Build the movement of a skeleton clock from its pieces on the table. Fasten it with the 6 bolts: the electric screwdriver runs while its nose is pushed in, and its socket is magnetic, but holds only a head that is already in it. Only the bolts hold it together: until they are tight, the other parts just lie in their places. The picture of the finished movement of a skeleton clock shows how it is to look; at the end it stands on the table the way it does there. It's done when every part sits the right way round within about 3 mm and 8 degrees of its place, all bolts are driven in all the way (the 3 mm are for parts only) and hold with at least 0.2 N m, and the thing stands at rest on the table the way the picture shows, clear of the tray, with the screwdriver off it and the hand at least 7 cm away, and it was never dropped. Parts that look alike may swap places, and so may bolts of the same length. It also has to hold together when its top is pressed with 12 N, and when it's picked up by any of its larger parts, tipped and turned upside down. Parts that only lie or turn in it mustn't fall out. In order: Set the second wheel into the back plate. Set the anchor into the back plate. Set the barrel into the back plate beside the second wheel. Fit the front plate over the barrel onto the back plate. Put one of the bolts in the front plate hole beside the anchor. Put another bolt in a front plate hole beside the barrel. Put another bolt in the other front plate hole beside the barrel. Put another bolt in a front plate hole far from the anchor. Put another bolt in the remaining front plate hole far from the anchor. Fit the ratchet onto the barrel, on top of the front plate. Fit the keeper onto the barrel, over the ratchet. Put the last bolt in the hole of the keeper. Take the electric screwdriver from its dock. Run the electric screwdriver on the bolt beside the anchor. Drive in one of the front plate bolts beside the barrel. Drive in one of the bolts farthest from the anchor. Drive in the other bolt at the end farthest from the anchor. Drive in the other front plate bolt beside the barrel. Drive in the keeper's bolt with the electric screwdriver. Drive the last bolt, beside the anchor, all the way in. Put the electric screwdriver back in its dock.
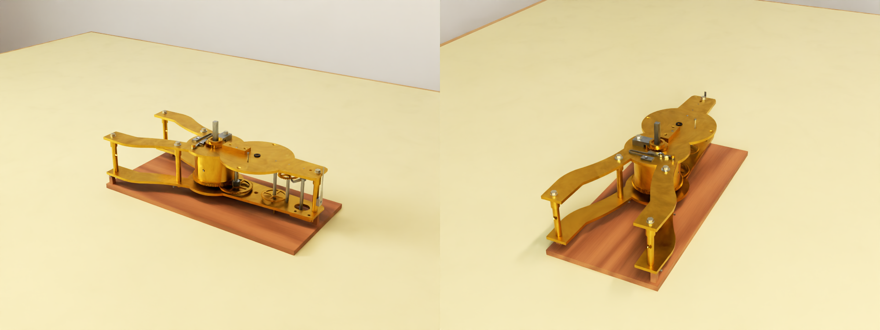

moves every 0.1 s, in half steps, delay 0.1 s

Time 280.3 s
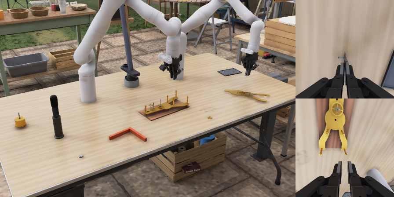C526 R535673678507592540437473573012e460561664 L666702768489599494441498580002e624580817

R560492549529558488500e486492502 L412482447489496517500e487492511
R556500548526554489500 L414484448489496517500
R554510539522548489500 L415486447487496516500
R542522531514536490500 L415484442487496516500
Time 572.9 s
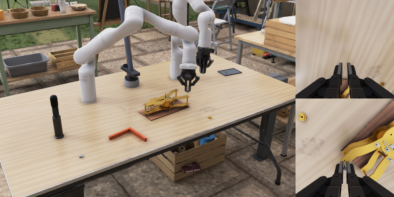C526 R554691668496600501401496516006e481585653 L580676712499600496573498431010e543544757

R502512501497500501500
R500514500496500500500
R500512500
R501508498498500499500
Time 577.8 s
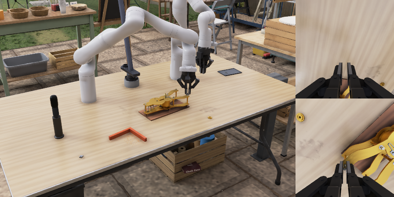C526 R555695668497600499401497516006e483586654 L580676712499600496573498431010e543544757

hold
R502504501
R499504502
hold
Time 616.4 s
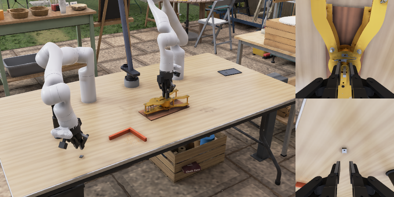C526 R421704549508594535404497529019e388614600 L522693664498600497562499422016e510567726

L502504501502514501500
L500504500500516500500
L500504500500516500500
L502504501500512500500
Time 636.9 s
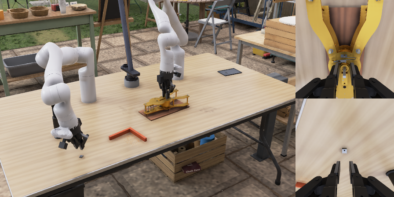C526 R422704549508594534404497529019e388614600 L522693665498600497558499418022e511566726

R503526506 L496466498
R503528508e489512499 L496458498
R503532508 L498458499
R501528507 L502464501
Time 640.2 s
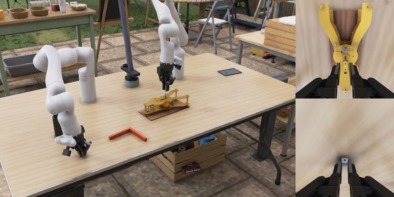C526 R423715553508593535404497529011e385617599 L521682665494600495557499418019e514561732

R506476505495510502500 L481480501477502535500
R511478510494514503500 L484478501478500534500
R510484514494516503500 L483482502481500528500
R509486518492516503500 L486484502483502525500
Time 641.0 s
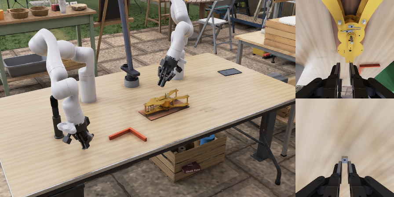C526 R426708558509597524413496549011e381601607 L515675666457585470556499417019e537550740

R514492521490524506500 L490484502485502524500
R513494523490524506500e516448529 L488486501485502524500
R513492523492524507500e532444530 L490486502484500526500
R515492524492524507500e543444529 L487486502484500526500
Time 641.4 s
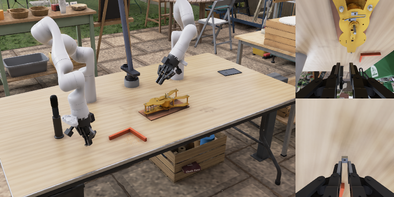C526 R429706563508599515423496564011e384588613 L513671666443573462555500416019e545550739

R515494524491524509500e551446531 L488486501484502526500
R515494524491524509500e556448531 L487486500484502526500
R517492524492526511500 L485486499484502526500
R516490526491530513500 L483486498483502527500
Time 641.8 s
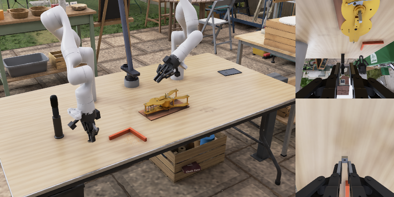C526 R432705569502600507439496579011e397575621 L511668667430554454554500416019e553554732

R519490528490532515500 L480486499482502529500
R519490528492534516500 L479490496484500526500
R521490529493534517500 L480494494490500520500e533532459
R520492531493534517500 L480498494493502514500
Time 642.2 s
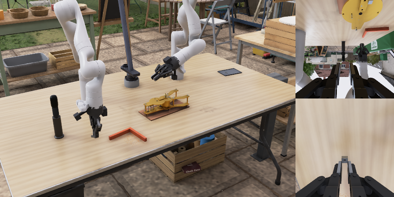C526 R435702575492600502461495592011e411568627 L507666666422537450554500416019e559561722

R522492532493534517500 L483500493494502511500
R521492533495534518500 L485500494
R521490538497536519500 L489502494
R523490539498538521500 L491502495
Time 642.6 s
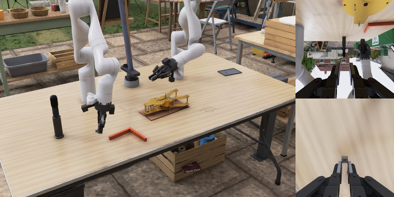C526 R438701582482598501484496599011e422566631 L505666665420532450553500415019e561564718

R525488542501542523500
R528488546503544524500
R529486549505548525500
R532486551507552526500
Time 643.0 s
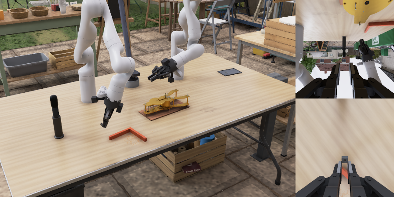C526 R444697594466593512521495598011e441569634 L504666664420532450553500415019e560564718

R534488552511554526500
R537488551514554525500
R537488551517556524500
R536488553519556524500
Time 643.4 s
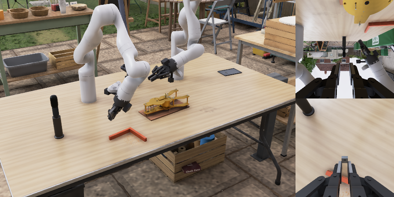C526 R452693606459585534559496581011e453578630 L504666664420532450553500415019e560564718

R535488554521554520500
R535488554523554517500
R536488553526556516500
R536490553528556512500
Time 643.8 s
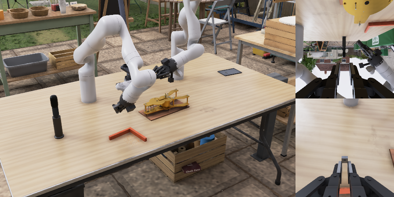C526 R459689617465574558583496555011e457586626 L504666664420532450553500415019e560564718

R538488556528556510500
R537486555528556508500
R535486554529558504500
R535484554530558500500
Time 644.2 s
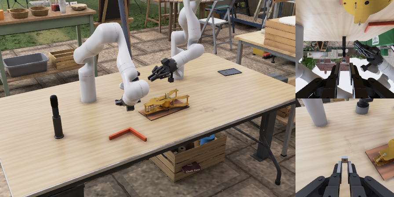C526 R469686630487559580598497518011e454594619 L504666664420532450553500415019e560564718

R537484555529558497500
R538482552528558494500
R538484549529558492500
R537486546528558490500
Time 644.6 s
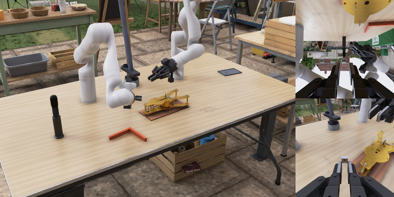C526 R478682641523541588597496476011e445593615 L504666664420532450553500415019e560564718

R539484547524558488500
R541482546524558485500
R542480545522558484500
R538482540521556482500
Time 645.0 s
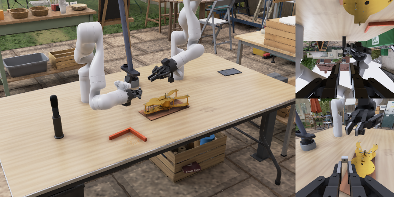C526 R487678652560520577579497439011e433591611 L504666664420532450553500415019e560564718

R533484535516552482500e451522477
R526486532513546484500
R517490524508534489500
R508494515504522493500
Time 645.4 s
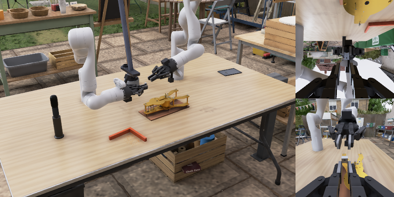C526 R495675659586503552552498414011e422598605 L504666664420532450553500415019e560564718

hold
hold
hold
hold
hold
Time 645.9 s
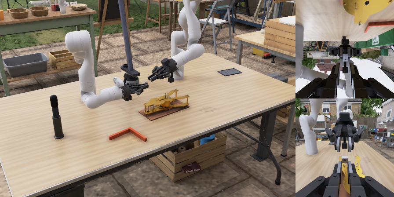C526 R495674660588502548548498412011e421599604 L504666664420532450553500415019e560564718

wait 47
L496502498495498504500
L494504495494498508500
L489508490494498508500
L487506486494498508500
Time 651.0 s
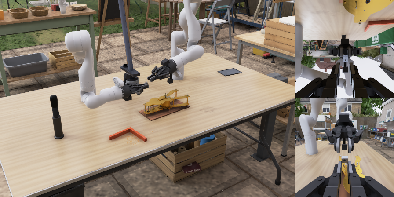C526 R495674660588502548548498412011e421599604 L503666664419528448554500416019e561566715

L485506490
L488504494
L491502495499500502500
L495504497
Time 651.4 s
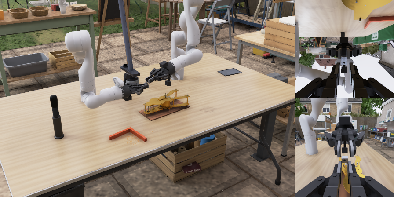C526 R495674660588502548548498412011e421599604 L501668662419524447554499416019e561570711

hold
hold
L500498500500500500481
hold
hold
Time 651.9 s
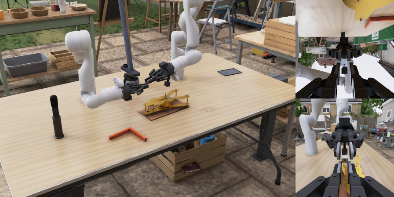C526 R495674660588502548548498412011e421599604 L500668661418523447554499416019e561571710

hold
hold
hold
hold
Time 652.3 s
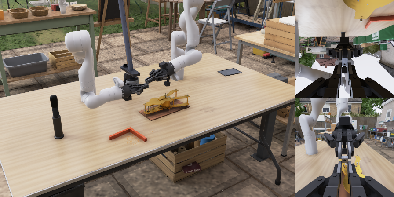C526 R495674660588502548548498412011e421599604 L500668662418523447554500416011e561571710

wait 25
R499500502500500500515
R499500502500500500508
hold
hold
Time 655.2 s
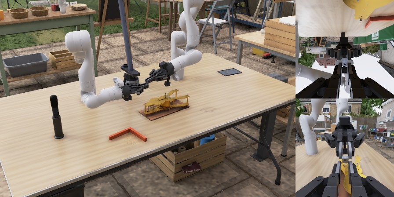C526 R495674660588502548548498412019e421599604 L500668661419523447554499416011e561571710

hold
R496500495 L501500503
R489502492 L506498505
R479502484499500502500 L515498510501504498500
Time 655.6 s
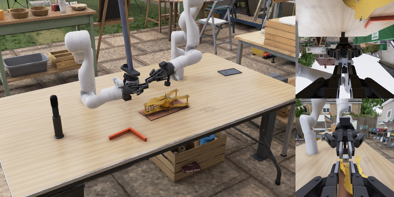C526 R494674659588502548548498412019e420599604 L500668662419523447554499416011e561571710

R470500480496500507500 L519496515502510496500
R465500477491500513500 L522496514502520496500e508490511
R465500477487500520500 L523496512503528495500
R465500480484500526500 L523496512504534493500
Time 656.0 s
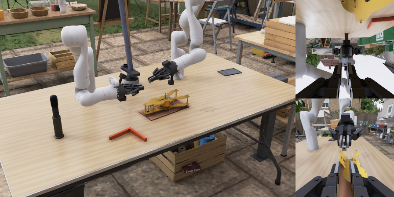C526 R487675655587512547548497412019e416590609 L505667665413527458543499410011e564569712

R467498481482500531500 L521498511503538490500
R471498482480498535500 L521500511504540488500
R473498479476498537500 L521502511504544488500
R468498479473498542500 L523502512503548486500
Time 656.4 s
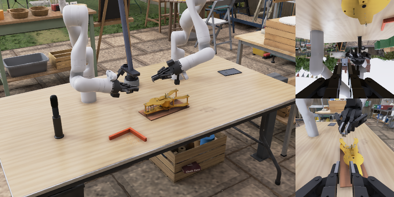C526 R481675651581540544549496413019e419569627 L509666667407534484517499401011e565570711

R463498476471500546500 L523504512501554485500
R458498476472500549500 L523504512499554484500e481534463
R457496475473498547500e523434629 L523504512498554486500
R458496476472498544500 L519504510498552487500
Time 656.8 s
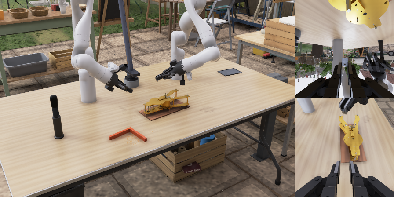C526 R473676646562572532550496414019e423551654 L514667669412544518479498402011e562576705

R463498476473498542500e519462607 L520504506498550487500
R465500477475500543500e523472598 L515504506495548488500
R466498478476500542500e523480586 L515504506495546488500
R467498481477498540500e517486575 L512504506494544490500
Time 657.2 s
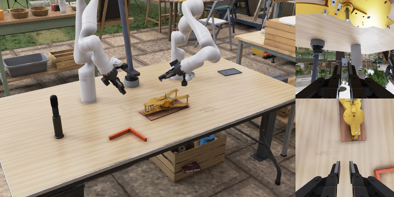C526 R466676642540589519551495414019e426546670 L518667670425552542450498413011e559582700

R467498481478498538500e514490564 L513504505494544490500
R467498481478498538500e516494556 L516506504491548491500
R467498481478498538500e520498549 L518506505489554490500
R472498485482500531500 L518506505489558492500
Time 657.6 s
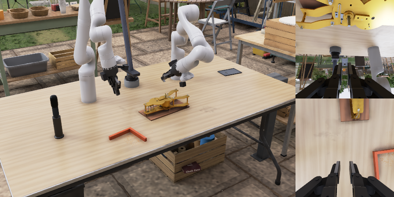C526 R458676638515599504553495415019e428543683 L522668670447560560425498434011e553588695

R481498488486500522500 L518506505487560491500
R491500495493498514500 L518508505486562493500
R496502498 L517508502485562494500
L513508500484564496500
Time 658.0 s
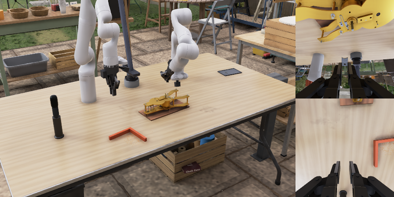C526 R455676636502600496554495416019e430543688 L526669671478569569404498472011e544592693

L513506500481564497500
L513504498480562499500
L513506496482562500500
L510508494483562502500
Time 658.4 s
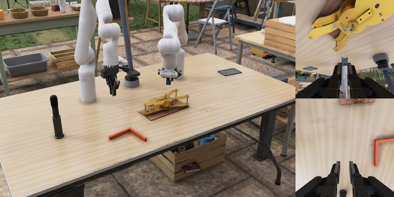C526 R455677636501600496554496416019e431543688 L529671671512578561402498522011e531586698

L507508495484562505500
L506508492485562508500
L505506491486562510500
L503506490485562512500
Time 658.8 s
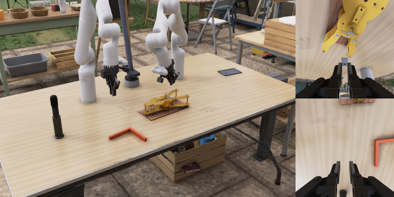C526 R455677636501600496554496416019e431543688 L531673670530584545419498558011e528578705

L502506492486562513500e503444556
L502506492488560514500
L501506489490560515500
L499506488492560516500
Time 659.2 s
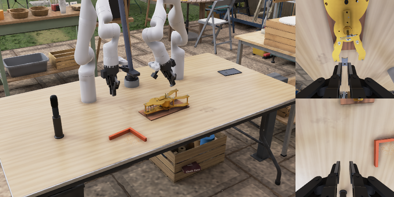C526 R455677636501600496554496416019e431543688 L533675668536591519458498591011e530565718

L497508489493560517500
L495508488496558516500
L495508488498556517500
L495510488501558519500e568488508
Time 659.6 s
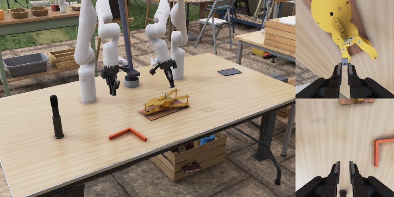C526 R455677636501600496554496416019e431543688 L532677666531595504495498600011e536560723

L495510488502558517500e590498495
L493512487505558516500e600510482
L490514488507558517500e602522474
L491514486510560516500e604536464
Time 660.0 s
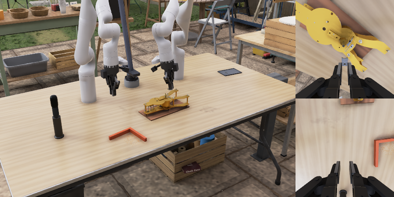C526 R455677636501600496554496416019e430543688 L531680662516598495544497590011e557561721

L490512486510560516500e603550459
L490516484509552514500e581554457
L491522486511544510500
L494528490508534506500
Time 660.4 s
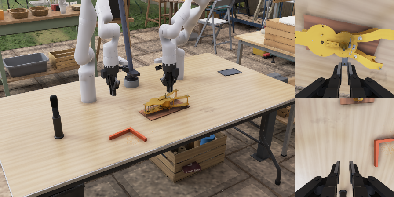C526 R455677636501600496554496416019e431543688 L529682659506600496573499568011e572569715

L497532496505522503500e505522478
L498530499502510501500
L496522500
L497512501
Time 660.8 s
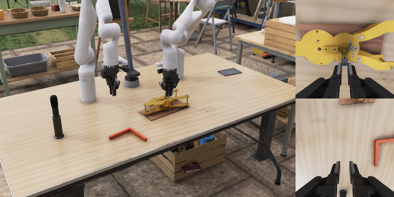C526 R455677636501600496554496416019e431543688 L528688657503600499582498557011e575575710

hold
hold
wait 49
L501502498
L503508499
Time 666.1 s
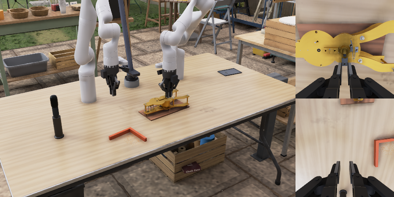C526 R455677636501600496554496416019e431543688 L528689658503600499582498557011e575575709

L503512499500498500500
L503514499
L501514498
L500512500
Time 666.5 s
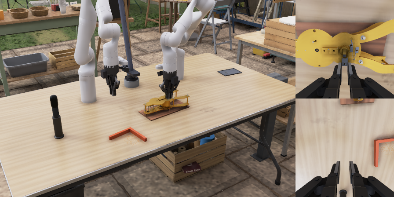C526 R455677636501600496554496416019e431543688 L528691657503600499581498558011e575576708

L499508502
L499504502
L499506502
hold
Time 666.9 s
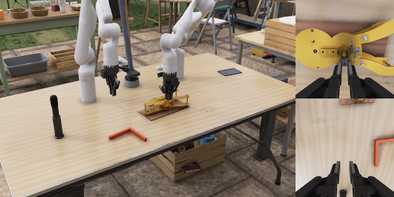C526 R455677636501600496554496416019e431543688 L528693657504600499581498558011e574576708

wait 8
L496504503
L498502504
hold
L498502504
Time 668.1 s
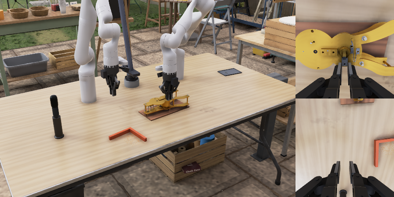C526 R455677636501600496554496416019e431543688 L528693657503600499581498558011e574576708

hold
hold
hold
hold
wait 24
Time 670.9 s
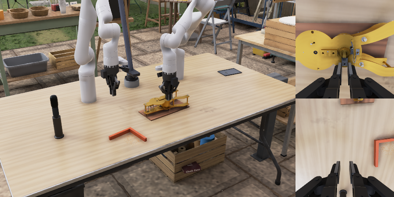C526 R455677636501600496554496416019e431543688 L528693658503600499581498558011e574576708

hold
hold
hold
hold
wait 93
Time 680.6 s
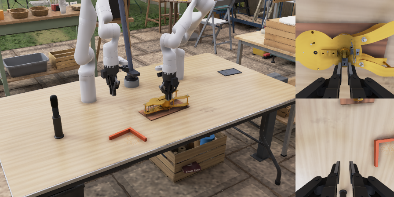C526 R455677636501600496554496416019e431543688 L528693658503600499581498558011e574576708

hold
hold
hold
hold
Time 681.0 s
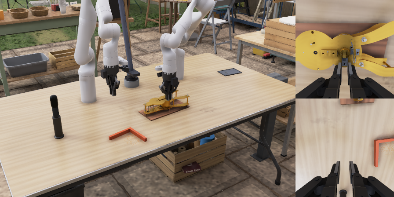C526 R455677636501600496554496416019e431543688 L528693658503600499581498558011e574576708

hold
hold
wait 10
L500502500500498500514
L500502500500498500504
